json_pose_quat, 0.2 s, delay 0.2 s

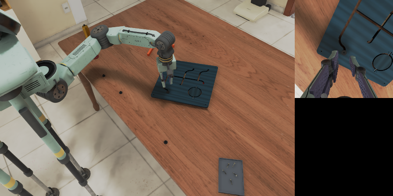R 716 -208 98, -2 0 -100, 90 -44 -2, 26. Base. Camera 198 -920 1014, 31 57 -76, 80 -59 -11
{"arm": {"position": [0.716, -0.208, 0.098], "rotation": [0.005, -0.848, -0.530, 0.008], "gripper": 0.026}, "base": [0.000, 0.000, 0.000]}

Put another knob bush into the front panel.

{"base": [0.001, -0.011, 0.000]}
